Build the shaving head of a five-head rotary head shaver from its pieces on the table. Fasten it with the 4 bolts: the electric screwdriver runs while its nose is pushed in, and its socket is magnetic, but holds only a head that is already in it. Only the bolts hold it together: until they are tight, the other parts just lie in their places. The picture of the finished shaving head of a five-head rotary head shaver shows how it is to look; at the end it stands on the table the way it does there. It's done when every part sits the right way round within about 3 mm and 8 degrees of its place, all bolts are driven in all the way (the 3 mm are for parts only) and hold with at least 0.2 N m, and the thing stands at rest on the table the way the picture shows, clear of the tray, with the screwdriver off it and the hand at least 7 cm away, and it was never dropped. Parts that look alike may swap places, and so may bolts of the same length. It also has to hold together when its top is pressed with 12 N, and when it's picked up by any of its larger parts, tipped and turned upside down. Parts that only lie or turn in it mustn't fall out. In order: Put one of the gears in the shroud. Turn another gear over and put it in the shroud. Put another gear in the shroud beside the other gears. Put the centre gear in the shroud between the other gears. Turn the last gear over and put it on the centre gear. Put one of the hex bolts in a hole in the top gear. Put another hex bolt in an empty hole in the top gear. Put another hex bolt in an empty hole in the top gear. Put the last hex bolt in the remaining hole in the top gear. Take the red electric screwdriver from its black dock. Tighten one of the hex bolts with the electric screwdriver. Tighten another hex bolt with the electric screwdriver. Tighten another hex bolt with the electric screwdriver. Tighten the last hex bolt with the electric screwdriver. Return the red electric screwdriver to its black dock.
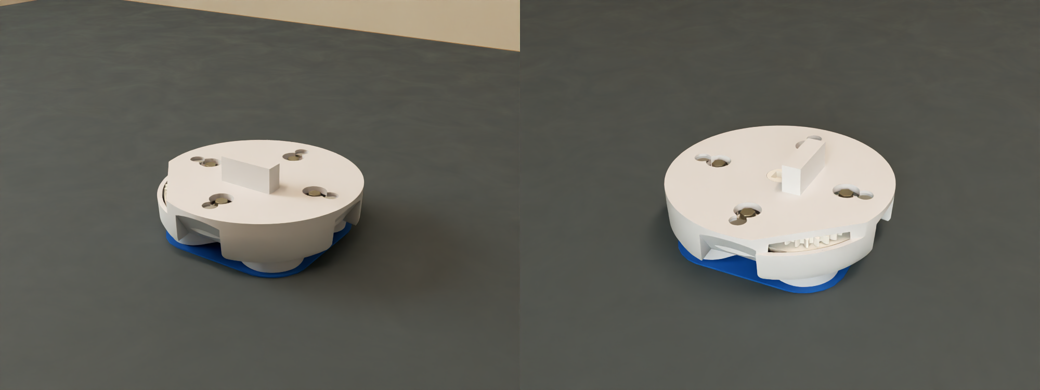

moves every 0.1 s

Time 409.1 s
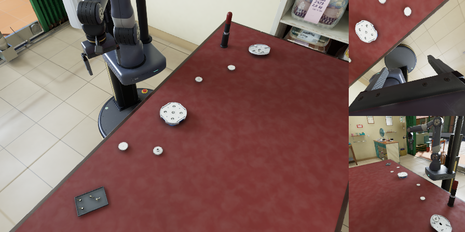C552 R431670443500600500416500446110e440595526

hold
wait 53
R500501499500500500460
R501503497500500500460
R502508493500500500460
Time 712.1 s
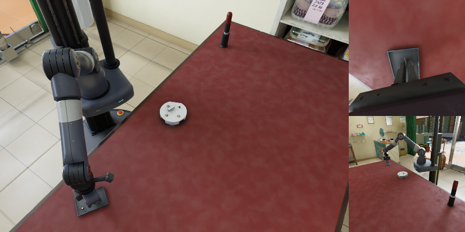C552 R424740336500600500555500417008e412631403

R502480503499499500500
R506477510496497501500
R510478518494495503500
R516483527491493505500
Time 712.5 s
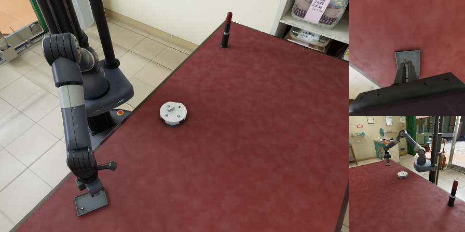C552 R428731341497600493560496420008e413623410

R520489535489492505500
R523492540487491506500
R525494540486490506500
R526494541486489506500
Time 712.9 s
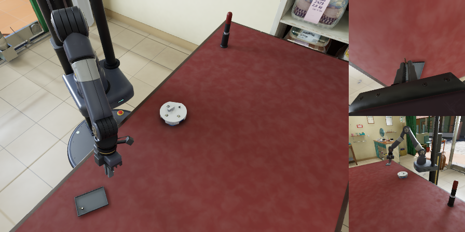C552 R438728358490595472572487431008e419611426

R525494542486489506500
R525495543486490506500
R525495542486490506500
R525495541486490507500
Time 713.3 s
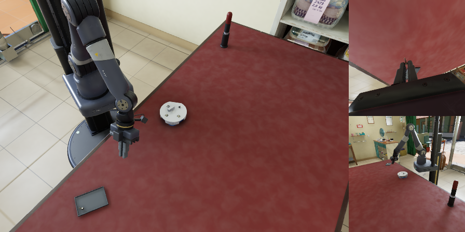C552 R450725377487586450583482447008e425606441

R524495541486490507500
R524495541486490506500
R525495542486489506500
R525495541486489506500
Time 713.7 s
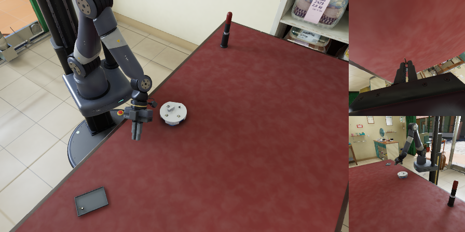C552 R461723395489571431592481466008e434605453

R526496541486490506500
R526496542486490506500
R526496542486490506500
R525496542486490506500
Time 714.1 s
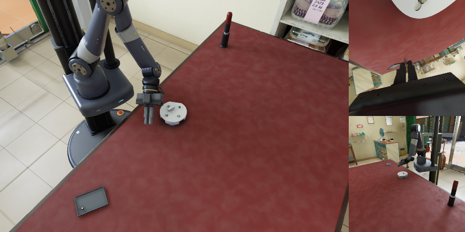C552 R473721414495554416598485485008e446609465

R525496542486489507500
R524495542486489507500
R524495542486490506500
R524497541487490506500
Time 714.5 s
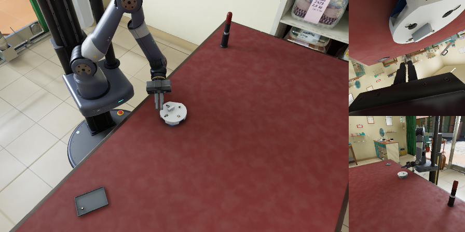C552 R485719433505534406600493503008e457617482

R522499537488491506500
R519503530489492505500
R514509522492494503500
R508513513495496502500
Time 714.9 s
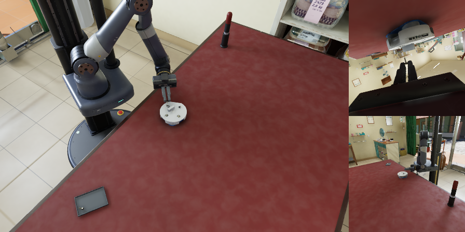C552 R492722445513521403599501514008e464626495

R503514506
R501512502
R500508500
R500504499
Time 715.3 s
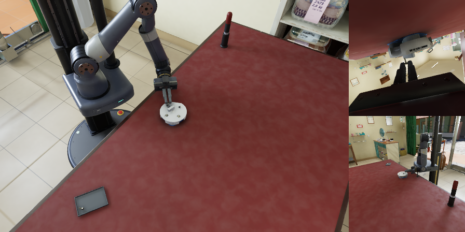C552 R493726447514520403599502515008e468632498

hold
hold
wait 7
R499501500
R499503500
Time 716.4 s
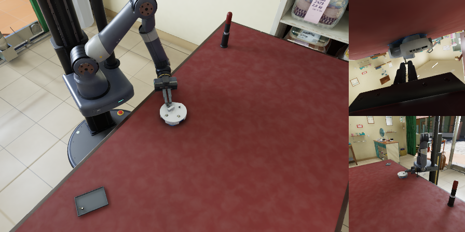C552 R493727446514520403599502515008e468632498

R499505499
R498505499
R498505499
R499504499
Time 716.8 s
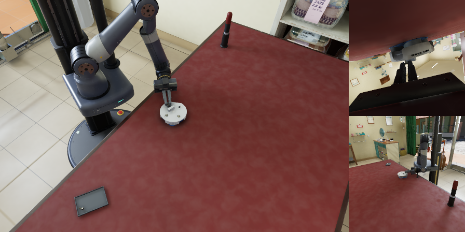C552 R493729446514520403599502515008e469634498

R499503499
R499502500
R499503500
R499503500
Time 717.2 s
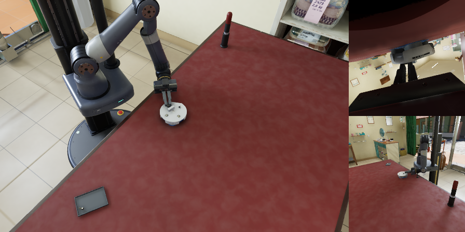C552 R493730446514520403599502515008e470635499

R499503499
R499502499
R499499500
hold
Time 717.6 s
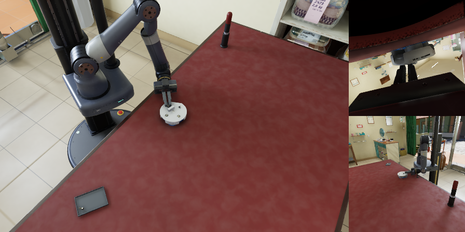C552 R492731446514520403599502515008e471636499

hold
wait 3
R499500500500500500515
R499500499500500500506
hold
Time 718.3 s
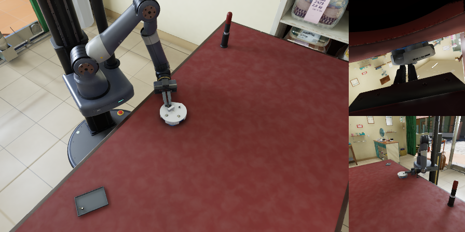C552 R492731446514520403599502515008e471636499

hold
hold
R500500500
hold
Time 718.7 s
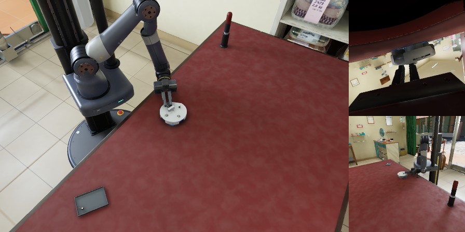C552 R493731446514520403599502515014e471636499

hold
hold
hold
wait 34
R499499500
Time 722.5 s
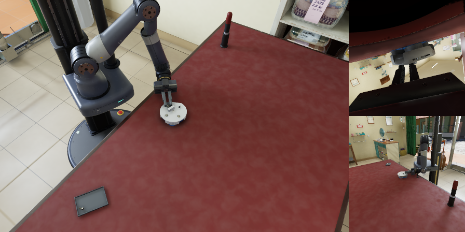C552 R493731446514520403599502515014e471636499

R499497500
R499492499
R499486498500501499500
R497482496500503498500
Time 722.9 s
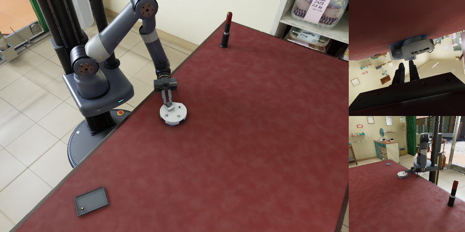C552 R492727446513520403599501514014e469633498

R495480493502505495500
R492481488503509492500
R488487483504514488500
R486493480505516485500
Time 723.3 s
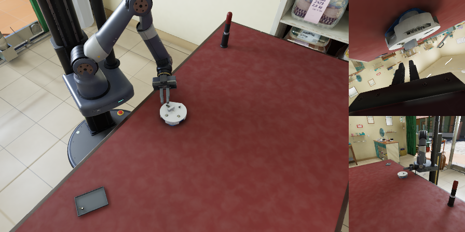C552 R488720440501524403599486497014e464625492

R484497478505518484500
R483500477505519483500
R483501477504519483500
R483500478503519483500
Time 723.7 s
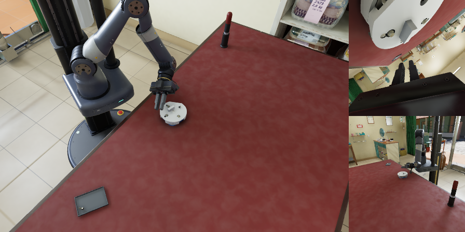C552 R481720430481533408588463469014e463622482

R483500478503520483500
R484501478502520483500
R485500479501520484500
R484500479501520484500
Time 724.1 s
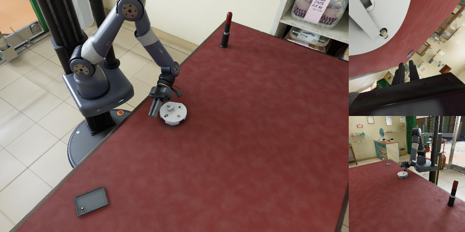C552 R474720421463543417562445444014e460619472

R484500478500520484500
R484500479499520485500
R484500479499521485500
R485500479498521485500
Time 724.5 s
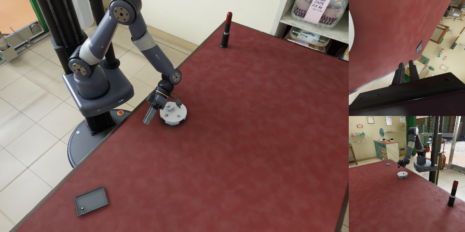C552 R468721411450552430528433431014e457617463

R485500480497521485500
R485500480497521485500
R485501479497521486500
R485501479496521486500
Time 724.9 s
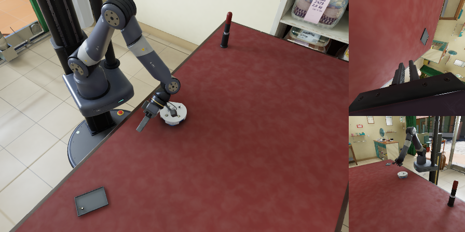C552 R461721402442561445489428432014e452615453

R486501480496521486500
R486500480495522486500
R486500481495521487500
R486501482495521487500
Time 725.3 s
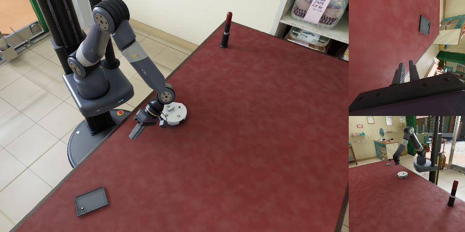C552 R455722394440569460454429446014e447614446

R486501482494522487500
R486501481494522488500
R486501481494522489500
R486501481494522489500
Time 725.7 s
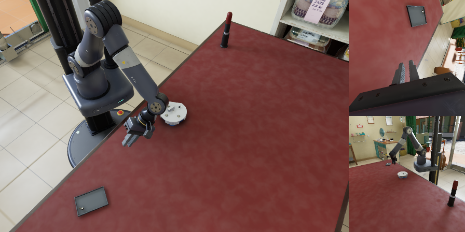C552 R450722385442577473428436474014e442614439

R486501480494522489500
R486501480493522489500
R486501481493522489500
R486501480493523490500
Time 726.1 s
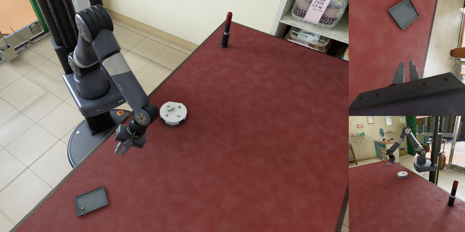C552 R444723376448584484414449507014e436614432

R486500479493523490500
R485501480493523490500
R485500480493523490500
R486501480493522491500
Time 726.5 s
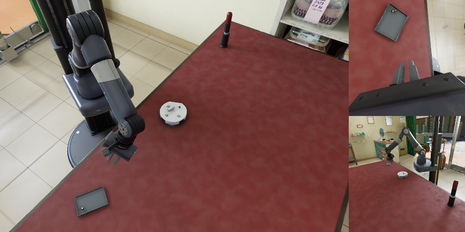C552 R437724367457590492417464542014e430615427

R485501479493523491500
R484502478494523491500
R484502478494523491500
R485502478493523492500
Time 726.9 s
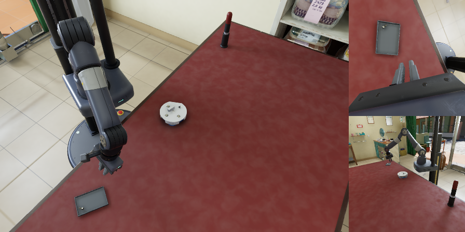C552 R431725357468595497434480572014e423617421

R485501477493523492500
R484501478494523491500
R484501478494524491500
R484501478494524492500
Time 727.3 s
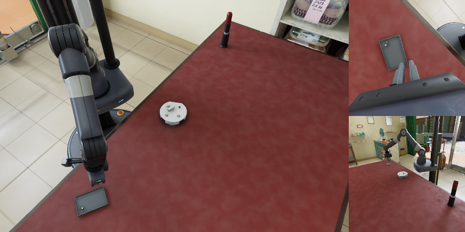C552 R424725347479598498463494593014e417619416

R484502477494523492500
R483503477494524492500
R484502477495524492500
R485503478495522492500
